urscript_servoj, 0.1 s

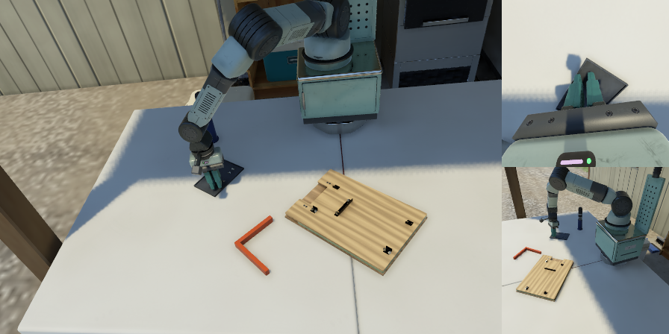R joints 26 67 -35 96 63 41 74, 334 -400 786, 5 6 -100, 16 -99 -6, 12. Camera 1205 -51 1654, -72 -19 -67, -10 98 -16
servoj([0.4487, 1.1721, -0.6025, 1.6697, 1.0921, 0.7215, 1.2959])
rq_move(222)

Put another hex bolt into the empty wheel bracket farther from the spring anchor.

servoj([0.4532, 1.1821, -0.5961, 1.6634, 1.0970, 0.7163, 1.2929])
rq_move(229)
